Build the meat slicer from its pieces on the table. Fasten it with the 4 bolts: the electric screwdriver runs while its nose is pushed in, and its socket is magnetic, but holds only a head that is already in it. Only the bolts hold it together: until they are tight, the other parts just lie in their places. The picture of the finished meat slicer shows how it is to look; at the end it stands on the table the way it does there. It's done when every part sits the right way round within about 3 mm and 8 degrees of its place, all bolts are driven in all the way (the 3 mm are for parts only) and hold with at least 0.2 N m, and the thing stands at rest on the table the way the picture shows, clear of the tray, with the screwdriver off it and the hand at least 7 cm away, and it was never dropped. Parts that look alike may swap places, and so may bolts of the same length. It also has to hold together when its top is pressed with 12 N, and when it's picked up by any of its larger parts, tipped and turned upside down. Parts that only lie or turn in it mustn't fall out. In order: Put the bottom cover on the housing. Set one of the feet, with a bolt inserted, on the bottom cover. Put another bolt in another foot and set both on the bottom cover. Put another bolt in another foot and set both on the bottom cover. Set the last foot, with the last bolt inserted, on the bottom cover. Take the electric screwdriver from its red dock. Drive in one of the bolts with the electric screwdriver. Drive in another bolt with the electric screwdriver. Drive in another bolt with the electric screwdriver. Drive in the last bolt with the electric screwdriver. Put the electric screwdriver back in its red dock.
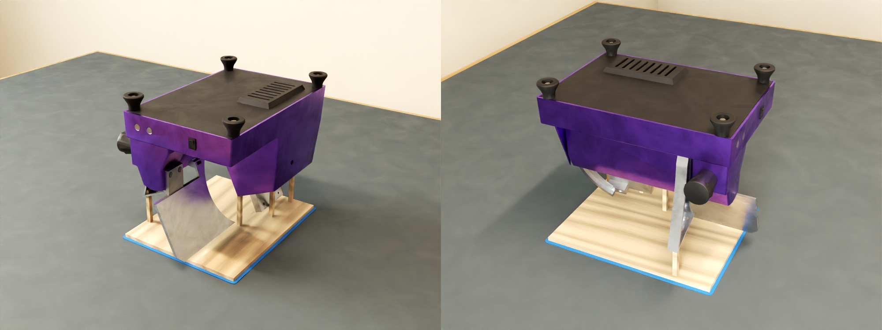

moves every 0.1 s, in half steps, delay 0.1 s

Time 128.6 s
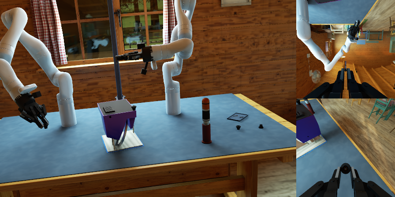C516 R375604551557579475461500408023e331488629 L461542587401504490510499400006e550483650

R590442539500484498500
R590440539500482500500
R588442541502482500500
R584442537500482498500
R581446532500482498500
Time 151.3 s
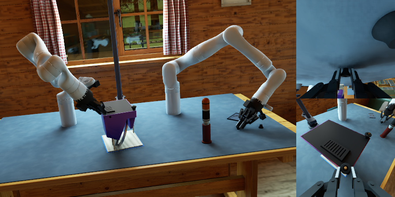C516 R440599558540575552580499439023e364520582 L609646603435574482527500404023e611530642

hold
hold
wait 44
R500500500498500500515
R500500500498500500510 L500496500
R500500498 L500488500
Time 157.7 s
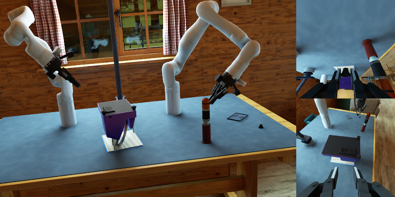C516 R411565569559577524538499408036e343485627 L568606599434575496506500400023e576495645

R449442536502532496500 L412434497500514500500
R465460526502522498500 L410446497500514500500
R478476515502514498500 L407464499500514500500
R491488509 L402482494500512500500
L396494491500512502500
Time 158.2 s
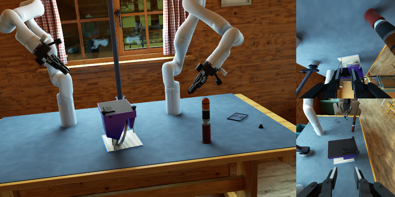C516 R399552578565576508513500401040e347477651 L544591598435576505493500400023e560486650

R500500500500500500503 L390498490500514502500e457492491
L390496490500514502500
R500500500500500500495 L392496491500512500500
L394498493500512500500
L392500495500512500500
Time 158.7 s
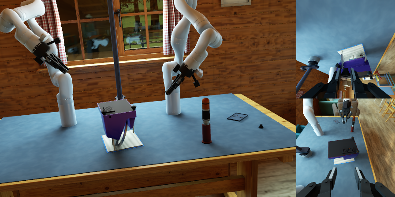C516 R399551578565575508512500401040e348476652 L516590596436576513481501402023e550483648

L392502495500512502500
L390500494500514502500
L390498494500514502500
L388498494500512502500
L390502492500512502500
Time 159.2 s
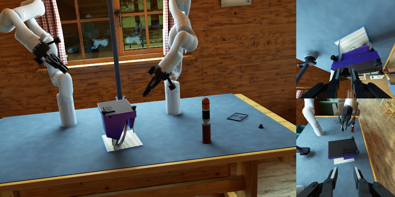C516 R399551578565575508512500401038e348476652 L487590595438575521469501405023e541484643

L399504489498512502500
L412508491500510502500
L438512494500506502500
L464514498
L486516498e487504492
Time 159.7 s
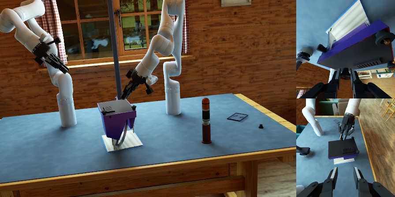C516 R399551578565575508512500401038e348476652 L461592593439574528459501409023e533489633

L496516498
L500512500500500500500
L502508500
hold
hold
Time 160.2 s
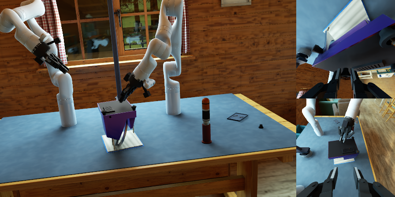C516 R399551578565575508512500401038e348476652 L460595593439574528460501409023e531490632

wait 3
L500500500
L498502500
L498506500
L500510500
L502510500
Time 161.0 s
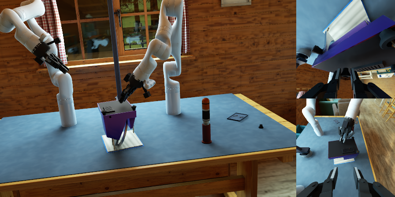C516 R399551578565575508512500401038e348476652 L460596593439574528460501409023e531490632

L502508500
hold
L500504500
L500504500
L500506500
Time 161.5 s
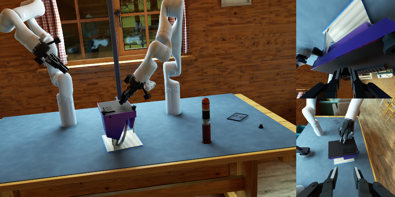C516 R399551578565575508512500401038e348476652 L460597593439574528460501408023e531490631

L498504500
L498504500
L500504500
L500506500
L500504500
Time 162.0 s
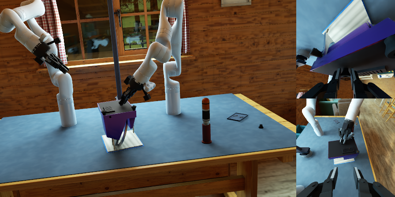C516 R399551578565575508512500401038e348476652 L460599593439574528460501409023e531491630

L500504500
hold
L500504502
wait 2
L500500500
hold
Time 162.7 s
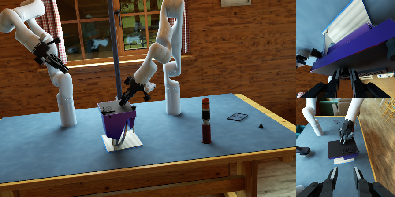C516 R399551578565575508512500401038e348476652 L460599593439574528460501408023e532491630

hold
hold
hold
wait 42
R502502500 L500500500500500500514
R508506501500496500500 L500500500500500500511
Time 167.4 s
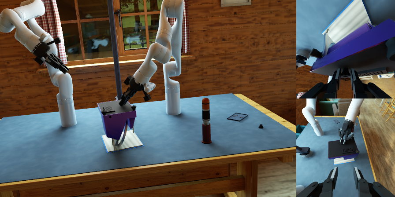C516 R399551578565575508512500401038e348476652 L460599593439574528460501409023e531491630

R520514502500490502500
R538528501500482504500 L502496498
R560540501500474504500 L506490497
R574550503498468504500 L515482494
R582556504498464504500 L521476491
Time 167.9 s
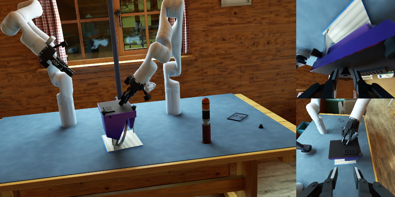C516 R409558579562577518527500404038e346480640 L461598592439574528460501409034e532490631

R584560504498460504500 L531474490
R584562506500460502500 L539476493500498498500
R584562508500462500500 L555490499501496494500
R583564510500462500500 L565504510501494490503
R582564508500462498500 L583522516501492488500
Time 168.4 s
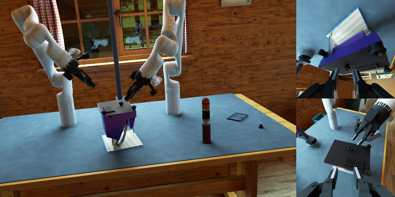C516 R429573580552578536557500418038e349488618 L470593591440576527461502408034e535488634

R578562506502462498500 L590526523502490486497
R568554502502466498500 L602532525502488484500
R560544503502470496500 L601526527502490484500
R544530503502480496500 L602526525502490484500
R530520506500488498500 L598526522502490484500
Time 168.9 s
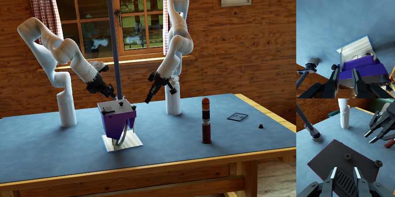C516 R449588581539576552580500441038e364505595 L495600596448582522470507405031e540485641

R514508502 L602528523502488484500e508494517
R504504500500498500500 L606530525502488484500
L606530523502488484503
L602532521502490484497
L600532520500488484500
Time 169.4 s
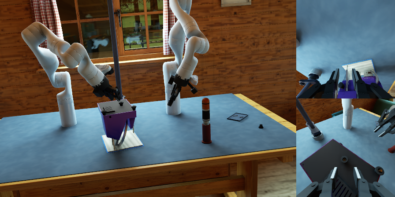C516 R454590582536575555584500446038e368509591 L522607603457588518482512402031e544483646

L598528522500488484493
L598524520500488484500
L598526522500488484500
L597528530500488484500
L594526538500488486500
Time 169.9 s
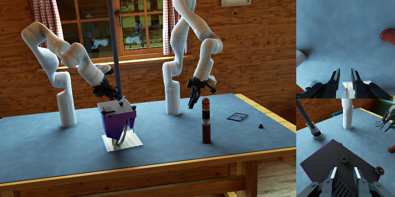C516 R453590582536575555584500445038e368509591 L549615608467593514495513401027e550484647

L594524542498488486500
L593526544498486486503e515500508
L593528544498486486500
L595534548498486486500
L591534546496488485495
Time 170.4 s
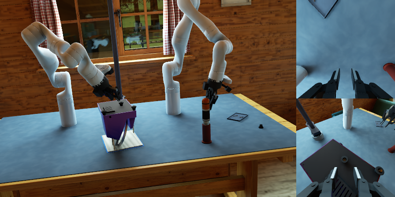C516 R453590582536575555584500445038e368509591 L574622619478597510508512401031e556484649

L587532545496488485500
L587528543496486485500
L591528546496486485500
L593528546496486485500
L593526544498486488500
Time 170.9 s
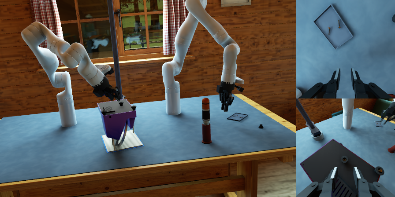C516 R453590582536575555584500445038e368509592 L598631631489599504521506403026e566487651

L584526539498488488500e542518503
L570524533497490490500
L549518526497492492500
L534508516
L515504506499498496500
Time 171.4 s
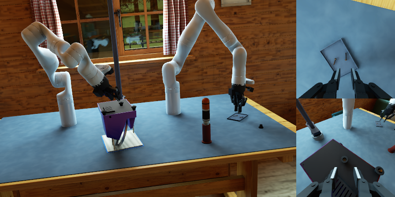C516 R453590582536575555584500445038e368509592 L618637641498600501532501405026e577491654

hold
hold
hold
hold
hold
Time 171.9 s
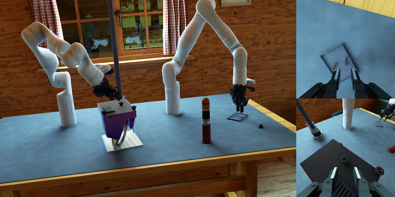C516 R453590582536575555584500446038e368509591 L620638641500600500533500406026e578492654

hold
R500502504
R503504508
R506510513500500500497
R508518519
R509522521500500500506
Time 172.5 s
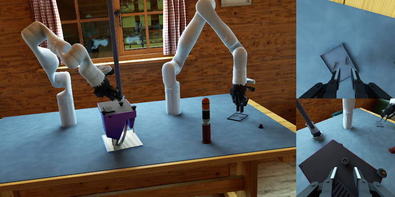C516 R454592584536575555584500446035e368508592 L620638641500600500533500405026e578492654

R509522521
R510518517
R510518515
R506514513
R505510509
